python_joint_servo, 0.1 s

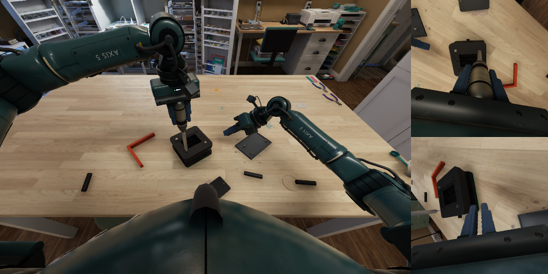R joints 43 34 -43 90 -97 70 7, 517 -90 853, 13 69 -71, 49 -67 -56, 9. L joints 95 27 -82 100 -84 99 -87, 437 74 998, 0 -1 -100, -34 94 0, 33. Torso joints 355. Base. Head 0 48. Camera 108 0 1281, 67 0 -74, 0 -100 0
right.servo_j([0.743, 0.597, -0.742, 1.579, -1.699, 1.228, 0.116])
right.gripper.move(0.009)
left.servo_j([1.656, 0.474, -1.439, 1.742, -1.461, 1.722, -1.512])
left.gripper.move(0.033)
torso.move(0.355)
base.move(0.000, 0.000, 0.000)
head.move(0.002, 0.839)

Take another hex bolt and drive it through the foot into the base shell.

right.servo_j([0.828, 0.607, -0.813, 1.598, -1.808, 1.365, 0.514])
left.servo_j([1.656, 0.475, -1.439, 1.741, -1.462, 1.722, -1.515])
left.gripper.move(0.000)
